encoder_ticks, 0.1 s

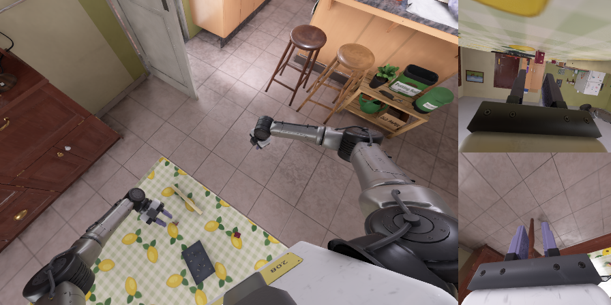R joints 33 49 -64 90 54 -71 125, 447 -325 92, 0 0 -100, -100 -7 0, 26. L joints 45 33 -96 58 121 -88 40, 333 234 56, -79 -41 -46, 46 -89 0, 31. Torso joints 510. Base. Camera 209 -27 873, 32 -17 -93, -48 -88 0
2419,2600,1322,3076,2658,1241,3472,26,2562,2426,952,2712,3428,1049,2498,31,510,0,0,2048

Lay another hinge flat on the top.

2419,2600,1322,3076,2659,1241,3472,26,2562,2427,952,2713,3428,1049,2497,27,510,0,0,2048
